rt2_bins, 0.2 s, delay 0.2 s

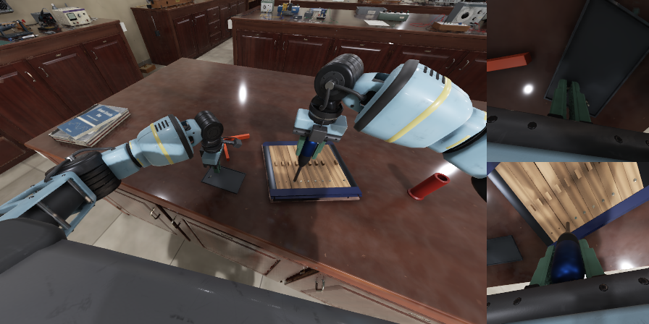R 557 -100 179, -1 0 -100, -11 -99 0, 35. L 565 196 16, 1 0 -100, -100 -5 -1, 6. Base. Head 12 50. Camera 199 15 522, 63 13 -76, 20 -98 0

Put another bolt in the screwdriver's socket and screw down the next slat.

0 128 128 128 128 128 128 197 128 128 128 128 128 128 229 128 128 128 128 128
